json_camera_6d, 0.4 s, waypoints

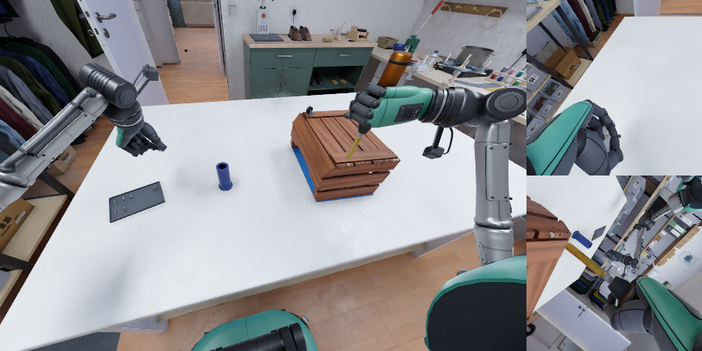R 200 -169 408, -48 -58 66, -86 43 -26, 0, tips 34 64 102, 20 39 66, 6 37 67, -10 34 62, -22 32 59. L -300 -69 515, 32 58 75, 89 9 -45, 0, tips 18 -39 106, 20 -51 108, 7 -44 64, -10 -42 57, -22 -41 52. Base. Head -14 37. Camera 1243, 4 -67 -74
{"right": {"position": [0.200, -0.169, 0.408], "rotation": [0.135, 0.693, 0.708, -0.865, 0.431, -0.257], "gripper": 0.000, "thumb": [0.034, 0.064, 0.102], "index": [0.020, 0.039, 0.066], "middle": [0.006, 0.037, 0.067], "ring": [-0.010, 0.034, 0.062], "little": [-0.022, 0.032, 0.059]}, "left": {"position": [-0.300, -0.069, 0.515], "rotation": [0.329, -0.813, 0.481, 0.889, 0.094, -0.449], "gripper": 0.000, "thumb": [0.018, -0.039, 0.106], "index": [0.020, -0.051, 0.108], "middle": [0.007, -0.044, 0.064], "ring": [-0.010, -0.042, 0.057], "little": [-0.022, -0.041, 0.052]}, "base": [0.000, 0.000, 0.000], "head": [-0.240, 0.652]}

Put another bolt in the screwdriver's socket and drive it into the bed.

{"right": {"position": [0.136, -0.210, 0.378], "rotation": [0.142, 0.699, 0.701, -0.863, 0.434, -0.259], "gripper": 0.000, "thumb": [0.034, 0.065, 0.102], "index": [0.021, 0.046, 0.057], "middle": [0.005, 0.047, 0.060], "ring": [-0.010, 0.044, 0.055], "little": [-0.023, 0.042, 0.047]}, "left": {"position": [-0.272, -0.123, 0.480], "rotation": [0.584, -0.780, 0.226, 0.649, 0.281, -0.707], "gripper": 0.000, "thumb": [0.019, -0.042, 0.104], "index": [0.020, -0.048, 0.105], "middle": [0.007, -0.044, 0.064], "ring": [-0.011, -0.042, 0.057], "little": [-0.021, -0.041, 0.052]}, "base": [0.000, 0.000, 0.000], "head": [-0.239, 0.651]}
